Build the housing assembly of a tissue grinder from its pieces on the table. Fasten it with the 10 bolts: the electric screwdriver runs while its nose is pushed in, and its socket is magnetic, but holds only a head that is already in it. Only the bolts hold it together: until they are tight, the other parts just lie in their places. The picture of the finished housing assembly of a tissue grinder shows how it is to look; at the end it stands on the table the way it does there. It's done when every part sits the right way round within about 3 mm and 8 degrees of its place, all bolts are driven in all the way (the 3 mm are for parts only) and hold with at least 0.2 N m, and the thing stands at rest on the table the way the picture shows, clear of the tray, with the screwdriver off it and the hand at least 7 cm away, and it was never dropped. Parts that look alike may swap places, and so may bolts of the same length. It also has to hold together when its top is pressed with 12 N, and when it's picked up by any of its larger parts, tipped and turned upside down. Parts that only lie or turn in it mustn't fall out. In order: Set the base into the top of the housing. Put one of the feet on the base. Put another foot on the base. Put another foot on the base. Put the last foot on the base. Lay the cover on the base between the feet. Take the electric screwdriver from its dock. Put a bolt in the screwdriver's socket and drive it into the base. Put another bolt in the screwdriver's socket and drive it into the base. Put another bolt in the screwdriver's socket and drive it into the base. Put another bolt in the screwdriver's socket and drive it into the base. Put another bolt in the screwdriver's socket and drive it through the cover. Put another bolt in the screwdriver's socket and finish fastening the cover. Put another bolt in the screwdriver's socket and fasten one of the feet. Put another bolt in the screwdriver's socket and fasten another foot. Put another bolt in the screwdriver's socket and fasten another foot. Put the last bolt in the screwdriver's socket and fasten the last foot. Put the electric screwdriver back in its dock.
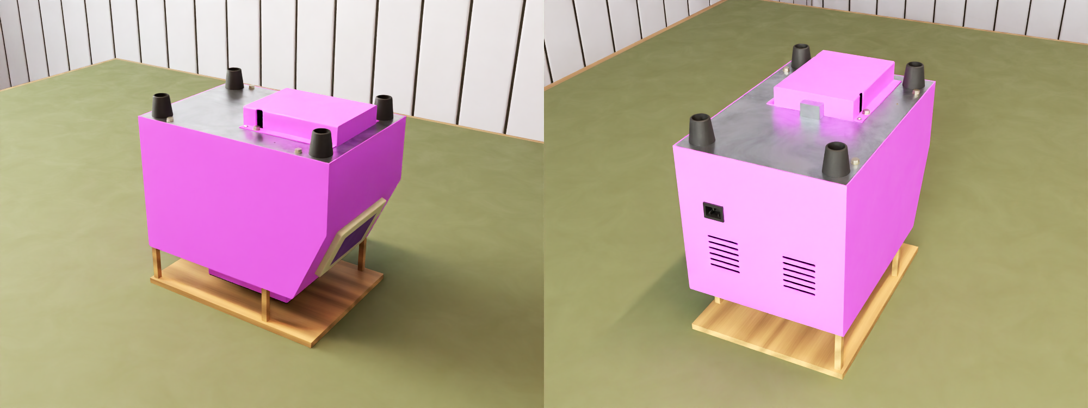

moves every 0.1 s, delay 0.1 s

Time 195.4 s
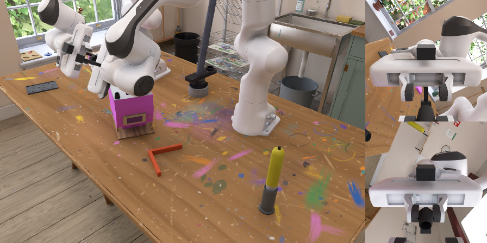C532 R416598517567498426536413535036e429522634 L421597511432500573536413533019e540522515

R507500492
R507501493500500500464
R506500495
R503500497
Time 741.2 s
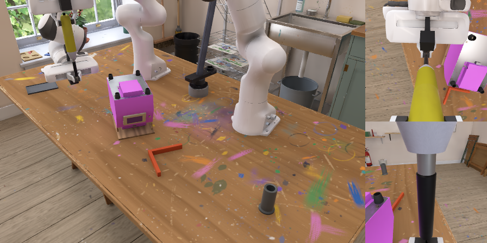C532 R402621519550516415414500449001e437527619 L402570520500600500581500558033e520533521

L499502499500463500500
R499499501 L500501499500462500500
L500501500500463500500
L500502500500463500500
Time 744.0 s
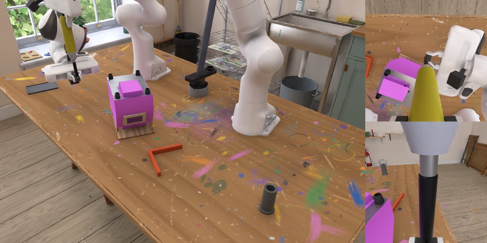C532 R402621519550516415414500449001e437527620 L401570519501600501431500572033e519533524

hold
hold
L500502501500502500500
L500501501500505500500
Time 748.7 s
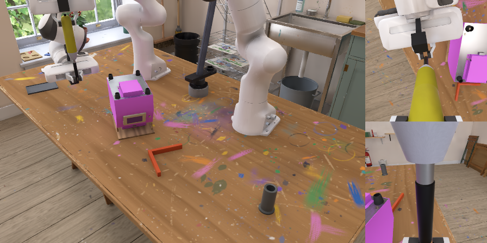C532 R402622519550515415414500449012e437527619 L402571520501600499593500536033e520533520

R500509500
R500505501
hold
hold
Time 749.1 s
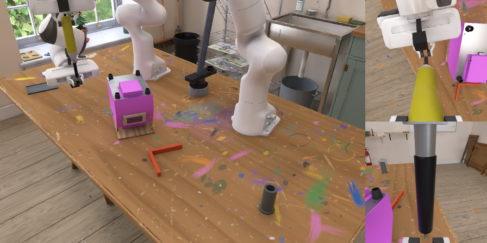C532 R402625519550515415414500449012e437529617 L402571520501600499593500536033e520533520

hold
hold
hold
hold
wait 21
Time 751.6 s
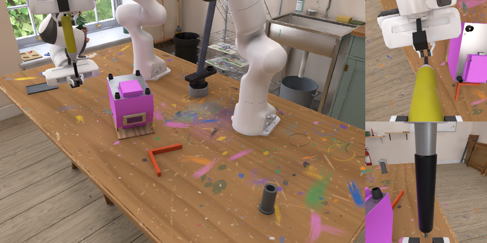C532 R402625519550515415414500449012e437529617 L402571520501600499593500536033e520533520

hold
hold
hold
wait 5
R497501504 L500497500500493500500
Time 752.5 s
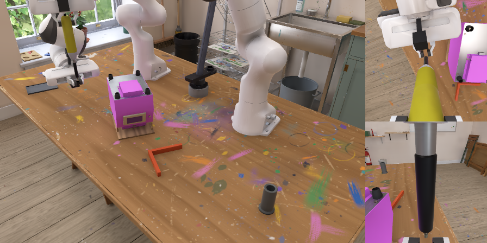C532 R402625519550515415414500449012e437529617 L402571520501600499593500536033e520533520

R493503510 L500495500500484500500
R488504517500500502500 L504495499500477500500
R485503521500499506500e498497505 L509496498500473500500
R483499522500497516500 L519496499500470500500
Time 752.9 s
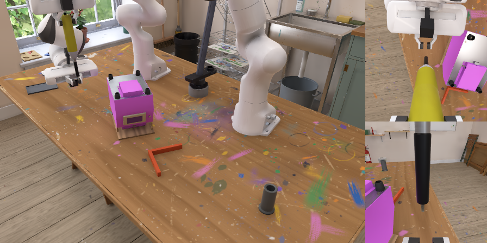C532 R399626524550517415414498449012e436528618 L403570520501600500580499560033e521533521

R483494521501494526500 L529499500500467500500
R479488523501490535500 L538500498500467501500
R475485526502486542500 L545502496500468500500
R473484529503481545500 L549501495500475500500
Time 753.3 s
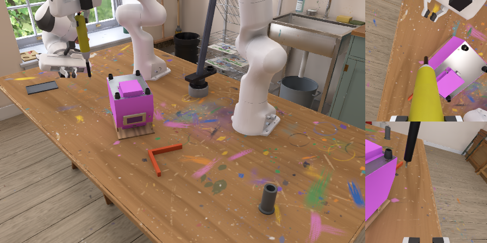C532 R390623535547538421428464440012e436524626 L416571519500600500542500591033e533524523

R473483530504478545500 L552501497500485499500
R472483530505474543500 L553501498500493499500
R471483529506471541500 L554502498
R472483528508468538500 L553503498
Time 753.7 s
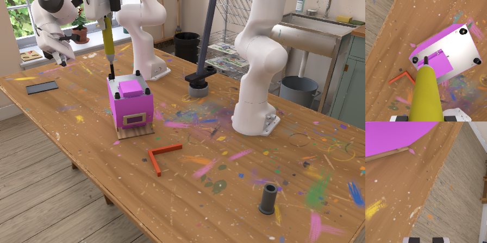C532 R379616548537570439486439422012e435518644 L438572517500600500522500597033e555516528

R472483528509466535500 L552504499e549498512
R471482528511464532500 L547505499
R470480528513462530500 L540505499
R470480529515461526500 L528506499
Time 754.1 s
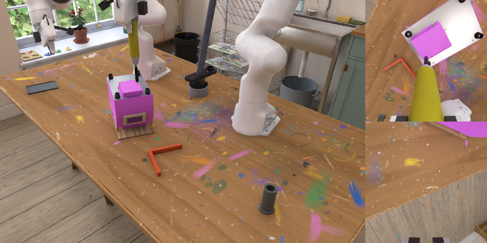C532 R367609560521592466555460426012e434516655 L460575517500600500523500597033e576515534

R471482529516462521500 L517506499
R476486525515468515500 L508504499
R482489519512475511500 L503500500
R489493511508485506500
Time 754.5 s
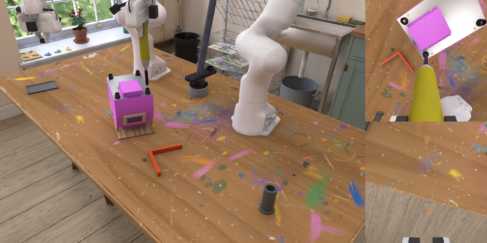C532 R356602572504600493592494461012e434516657 L466577516501600500523500597033e584516536

R495496505504494503500
R499499501502498501500 L499499500500499500500
hold
hold
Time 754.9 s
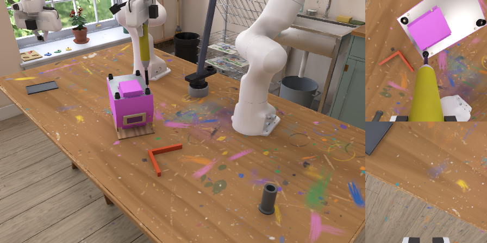C532 R354601574500600499596499470012e434516657 L466577516501600500522500598033e584516536

hold
hold
hold
R500500500
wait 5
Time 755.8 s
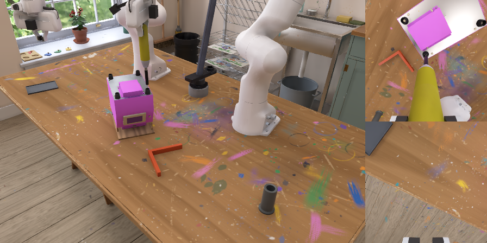C532 R354601574500600499595499470012e434516657 L466577516501600500522500598033e584516536

hold
hold
hold
hold
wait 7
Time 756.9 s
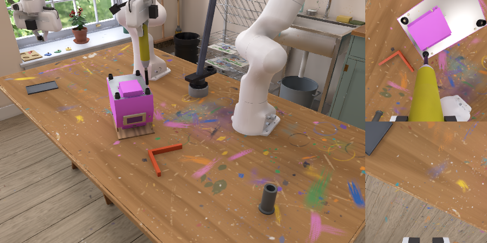C532 R354601574500600499595499470012e434516657 L466577516501600500522500598033e584516536

hold
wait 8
L501500500
L501501500
L501503499
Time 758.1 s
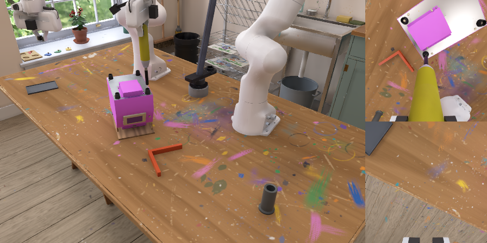C532 R354601574500600499595499470012e434516657 L466577516501600500522500598033e584516536

L500505499
L500505499
L500505500
L500504500
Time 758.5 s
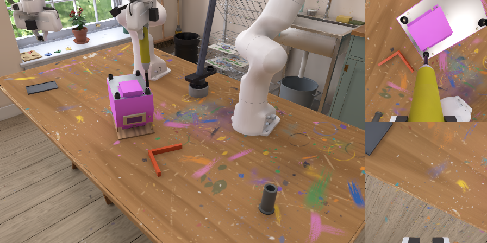C532 R354601574500600499595499470012e434516657 L466580516501600500522500598033e584516536

L500503500
L500502500
L500502500
L500501499
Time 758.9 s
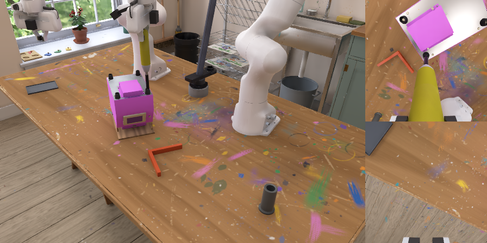C532 R354601574500600499595499470012e434516657 L467581516501600500522500598033e584516536

L500503499
L500504499
L500504500
L500504500
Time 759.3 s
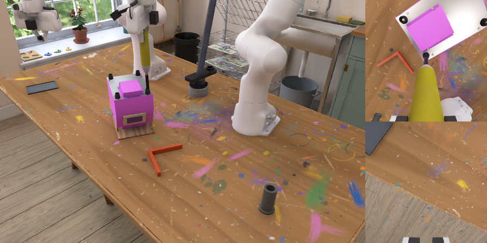C532 R354601574500600499595499470012e434516657 L466582516501600501522499598033e584516536

L500505500
L501505501
L501505501
hold
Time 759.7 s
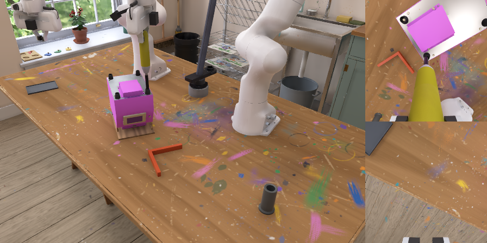C532 R354601574500600499595499470012e434516657 L466582516501600500522500598033e584516536

hold
hold
hold
hold
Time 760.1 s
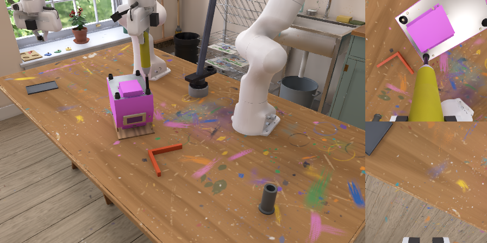C532 R354601574500600499595499470012e434516657 L467583516500600500522500598033e584516536

hold
hold
L500501500
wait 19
L500500500
L500499500
L500498500
L500497501
L501496501
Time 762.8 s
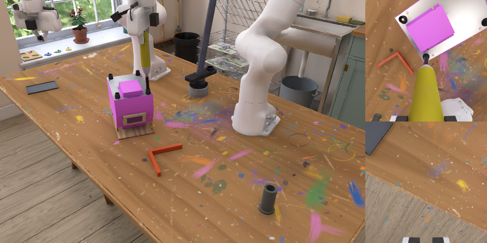C532 R354601574500600499595499470012e434516657 L467583516501600500522500598033e584516536

L501496501
L500497501
hold
L500500501
